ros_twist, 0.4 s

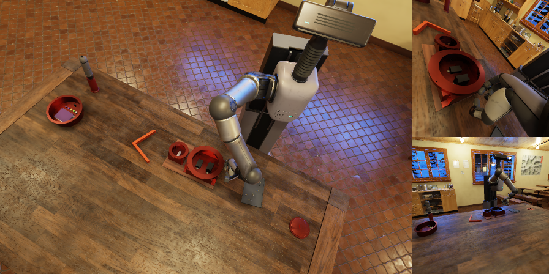R 347 -207 103, 11 -26 -96, -97 -24 -4, 5, tips 14 26 91, 15 51 92, 6 36 62, -8 34 56. Base. Camera 839 -337 1168, -52 1 -85, -14 99 10

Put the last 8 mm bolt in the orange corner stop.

twist: {linear: {x: 0.075, y: 0.190, z: -0.082}, angular: {x: 0.41, y: 0.14, z: -0.08}}
gripper: {position: 0.005}
thumb: {thumb_x: 0.000, thumb_y: 0.000, thumb_z: 0.000}
index: {index_x: 0.000, index_y: 0.000, index_z: 0.000}
middle: {middle_x: 0.000, middle_y: 0.000, middle_z: 0.000}
ring: {ring_x: 0.000, ring_y: 0.000, ring_z: 0.000}
cmd_vel: {linear: {x: 0.000, y: 0.000}, angular: {z: 0.000}}
